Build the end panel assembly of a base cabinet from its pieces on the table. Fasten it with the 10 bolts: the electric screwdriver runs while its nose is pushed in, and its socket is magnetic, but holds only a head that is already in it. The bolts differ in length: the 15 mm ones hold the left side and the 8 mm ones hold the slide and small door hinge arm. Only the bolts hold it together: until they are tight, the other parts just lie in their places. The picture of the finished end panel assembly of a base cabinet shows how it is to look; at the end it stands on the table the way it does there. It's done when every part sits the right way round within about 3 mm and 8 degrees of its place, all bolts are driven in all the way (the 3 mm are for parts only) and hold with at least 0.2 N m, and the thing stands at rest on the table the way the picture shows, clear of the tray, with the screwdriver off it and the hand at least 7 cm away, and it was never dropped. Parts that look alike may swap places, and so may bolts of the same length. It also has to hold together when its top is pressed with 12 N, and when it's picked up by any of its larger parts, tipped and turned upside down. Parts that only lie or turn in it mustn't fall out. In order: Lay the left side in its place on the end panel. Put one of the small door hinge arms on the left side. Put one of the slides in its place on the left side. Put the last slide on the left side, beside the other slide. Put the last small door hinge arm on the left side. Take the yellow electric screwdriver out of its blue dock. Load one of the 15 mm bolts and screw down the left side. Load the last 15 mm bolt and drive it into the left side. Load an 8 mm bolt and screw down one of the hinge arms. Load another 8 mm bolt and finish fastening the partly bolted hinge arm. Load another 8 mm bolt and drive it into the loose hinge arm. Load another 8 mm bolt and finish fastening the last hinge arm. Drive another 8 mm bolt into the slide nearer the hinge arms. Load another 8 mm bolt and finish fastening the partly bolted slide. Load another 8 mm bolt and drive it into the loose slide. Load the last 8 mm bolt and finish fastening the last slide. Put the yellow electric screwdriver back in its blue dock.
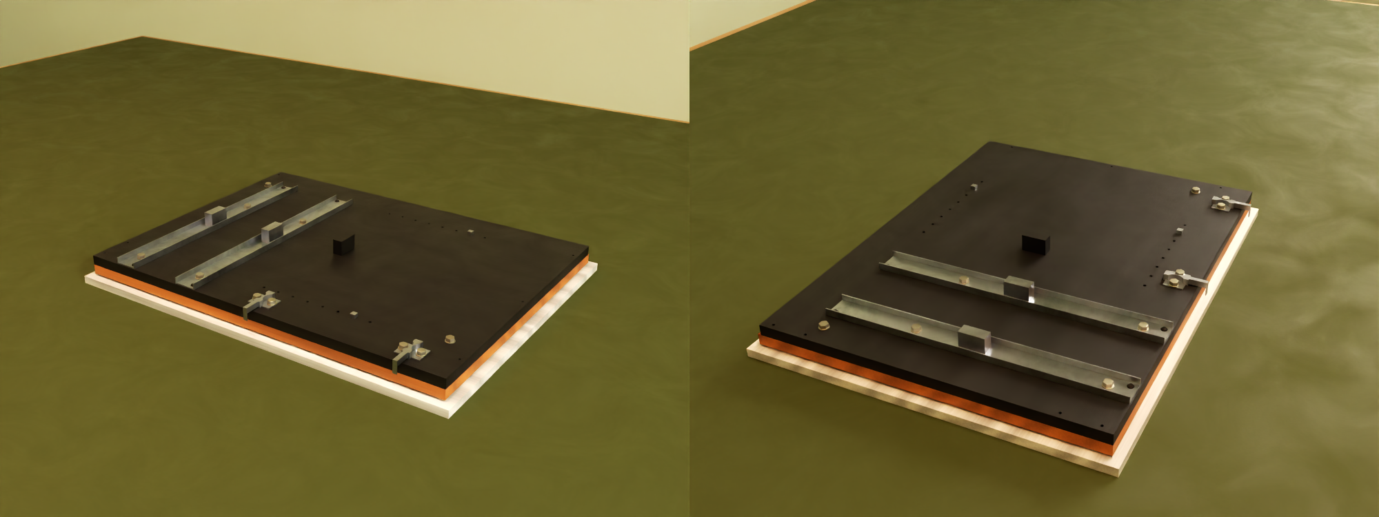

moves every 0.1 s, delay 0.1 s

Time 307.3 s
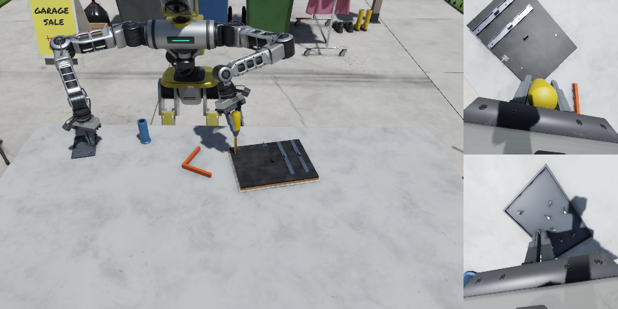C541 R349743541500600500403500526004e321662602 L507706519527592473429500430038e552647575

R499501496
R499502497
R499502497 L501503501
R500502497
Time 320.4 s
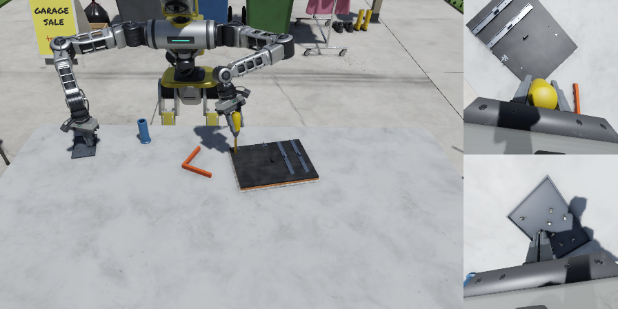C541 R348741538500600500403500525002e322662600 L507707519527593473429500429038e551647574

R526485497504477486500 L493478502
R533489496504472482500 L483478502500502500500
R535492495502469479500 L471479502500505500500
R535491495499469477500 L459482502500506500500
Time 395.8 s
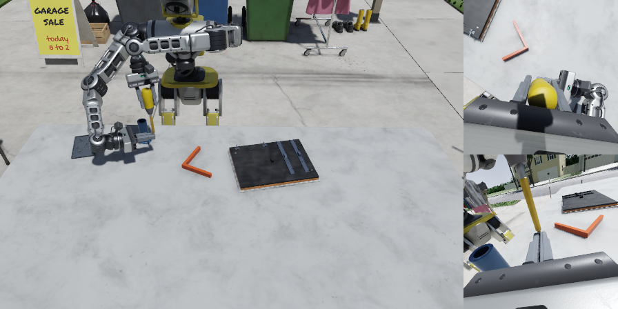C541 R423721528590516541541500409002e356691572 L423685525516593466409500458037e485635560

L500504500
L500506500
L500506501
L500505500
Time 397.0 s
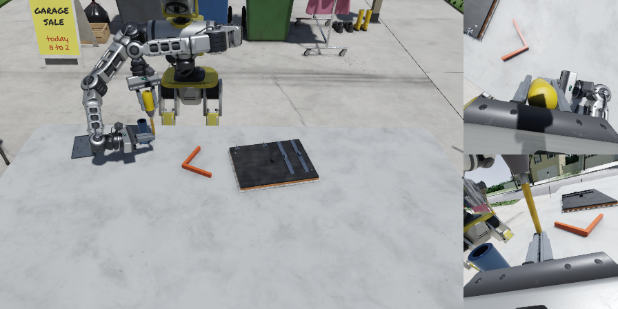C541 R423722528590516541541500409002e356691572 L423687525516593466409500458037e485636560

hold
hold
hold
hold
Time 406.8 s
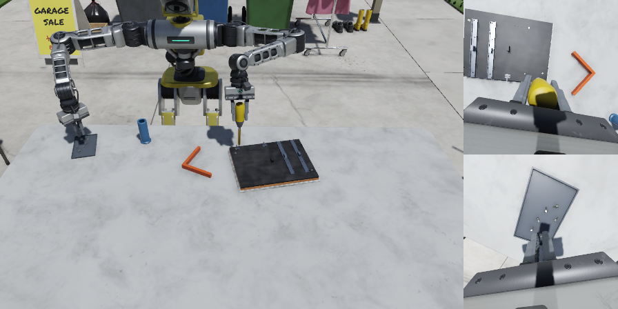C541 R338735545500600500432501427008e318661612 L509701526503593463400500492037e565649590

L500504500
L500505501
L499506501
L499506500
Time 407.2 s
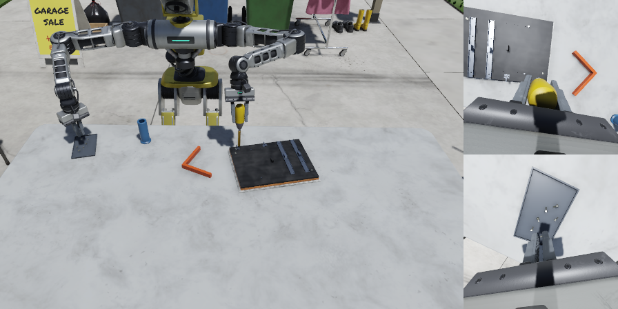C541 R338735545500600500432501427008e318661612 L509704526503593463400500492037e565650590

L499504500
L500502500
hold
hold
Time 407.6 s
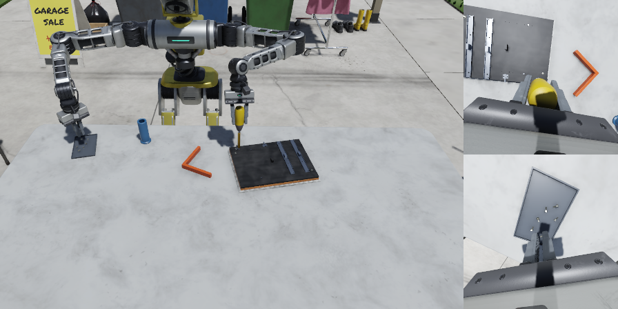C541 R338735545500600500432501427008e318661612 L509705526503593463400500492037e564650590

hold
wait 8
L500501500
L500502500
L501501498
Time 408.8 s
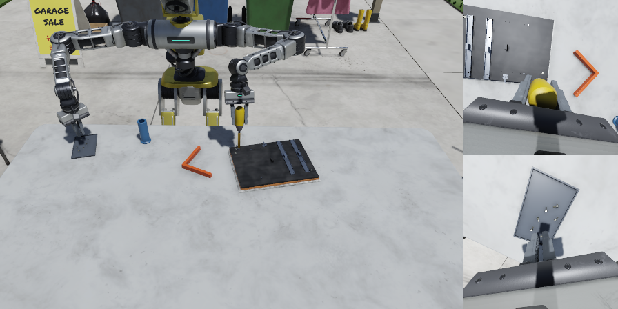C541 R338734545500600500432501427008e318661612 L509706526503593463400500492037e564650590

L501501497
L501501499
L500501502
L500501504
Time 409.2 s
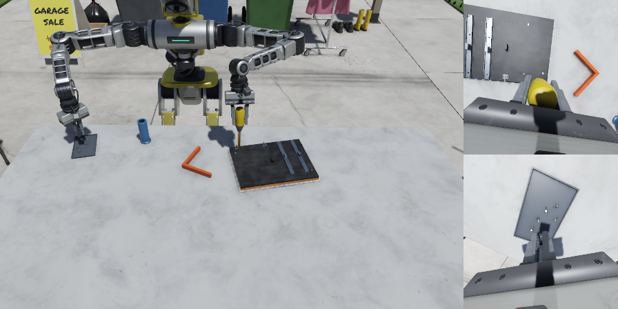C541 R338735545500600500432501427008e318661612 L509706525503593463400500492037e564650590

L500501504
L499501502
L498501499
L497500497
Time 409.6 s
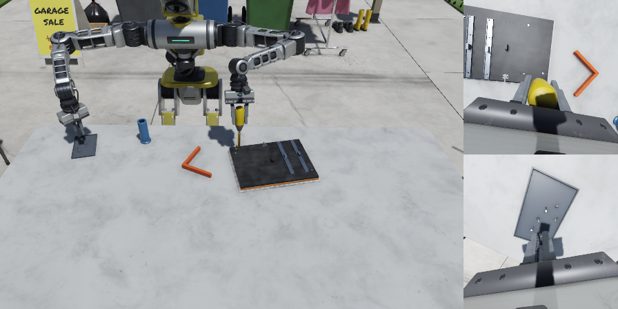C541 R338735545500600500432501427008e318661611 L509706526503592462400500492037e565651591

L497500497
L500500499
L502500500
L503501500
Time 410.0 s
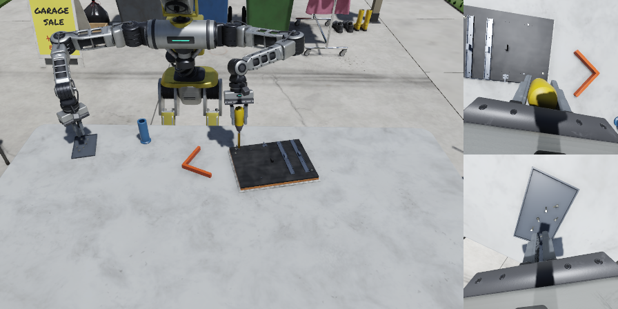C541 R338735545500600500432501427008e318661611 L508706525504593463400501492037e564650589

L503501500
L501500500
L499500500
hold
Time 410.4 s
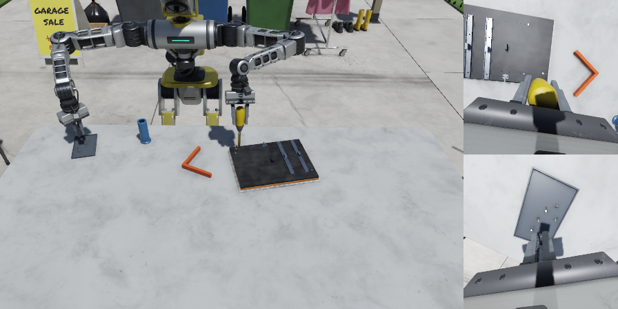C541 R338735545500600500432501427008e318661612 L509706526502593463400499492037e565651590

hold
hold
hold
hold
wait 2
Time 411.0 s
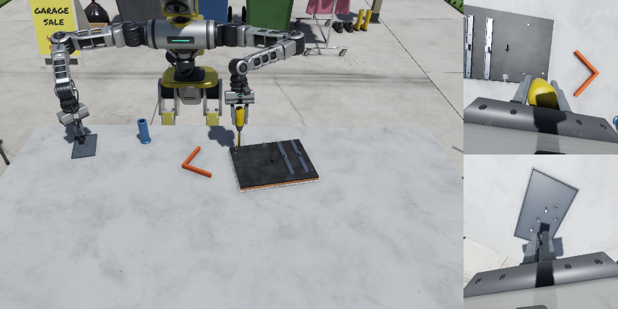C541 R338735545500600500432501427008e318661612 L509706526503593463400500492037e565651590

hold
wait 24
R501502499
R502504498 L500501499
R505510496500498500500 L500502500
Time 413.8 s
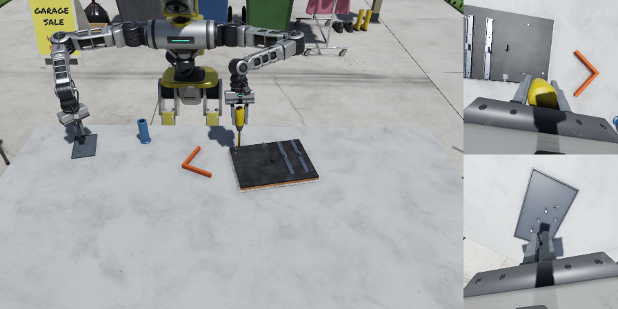C541 R339735544500600500432501427008e318661611 L509706526503593463400500492037e564651590

R507515495500497500500 L501504500
R506515495 L501506501
R504512496500499500500 L501506501
R502509498e502499494
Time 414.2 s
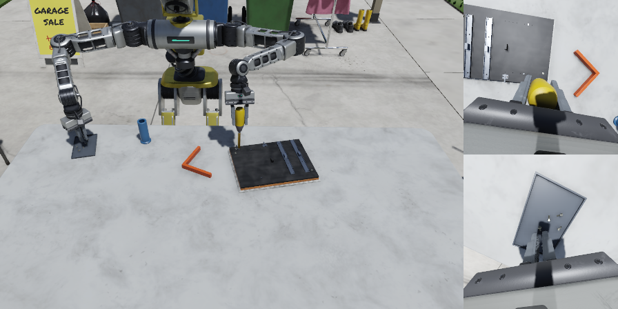C541 R341741543500600500434501425008e319663608 L509706526503593462400500492037e565651590

R501507500
R500505499
R499503500
L501505500
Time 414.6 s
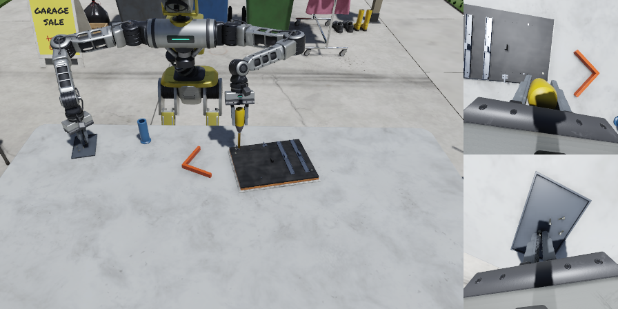C541 R341744542500600501434501425008e320663606 L509706526503593462400500492037e565650590

R500500500
hold
R500500500500500500503
R500500500500500500503
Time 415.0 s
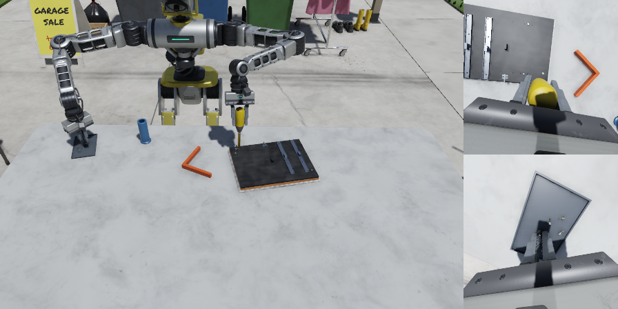C541 R341744542500600500434501425011e320663606 L509707526503593462400499492037e565650590

R500500499500500500497 L500504500
R501500499
hold
R502501498
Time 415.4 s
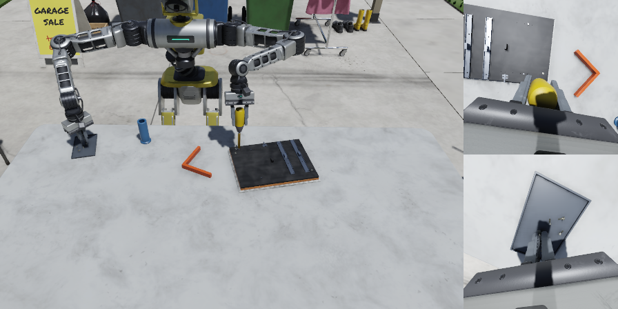C541 R341744542501600500434501425006e320663606 L509707526503593463400500492037e565650590

R502501497 L501504501
R502501497
R502500498
R502501499
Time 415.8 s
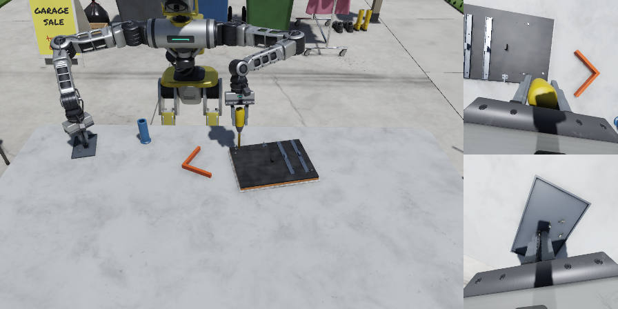C541 R342744541501600500434501425006e320663605 L509707526503593462400500492037e565651590

R501502499 L500504500
hold
hold
hold
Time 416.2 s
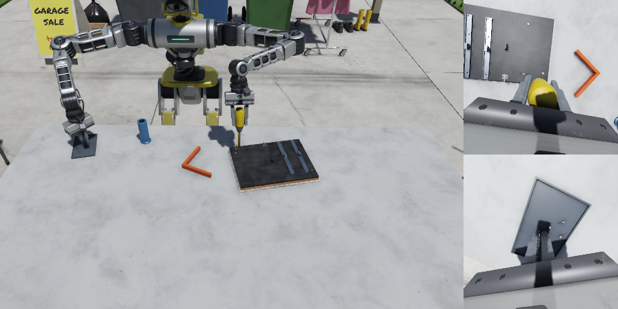C541 R342744541500600500434501425006e320663605 L509707526503593462400500492037e565651590

R500501500500500500494 L500504500
hold
hold
hold
